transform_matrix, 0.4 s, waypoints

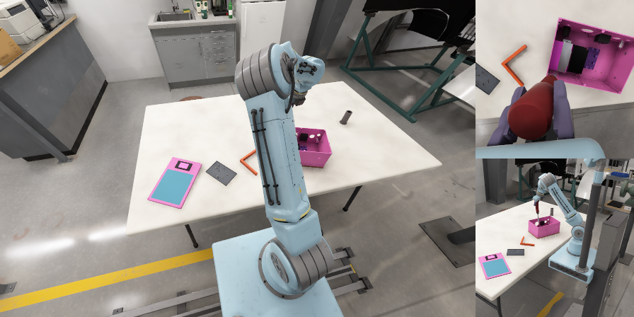R 602 -228 1108, 34 -6 -94, 5 -99 9, 34. Base. Camera 14 165 1567, 61 -16 -78, -25 -97 0
matrix: 0.938 0.053 0.341 0.602 0.080 -0.995 -0.064 -0.228 0.336 0.087 -0.938 1.108; gripper: 0.034
base: 0.000 0.000 0.000

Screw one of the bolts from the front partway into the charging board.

matrix: 0.878 -0.250 0.408 0.620 -0.202 -0.967 -0.158 -0.369 0.434 0.056 -0.899 1.099; gripper: 0.000
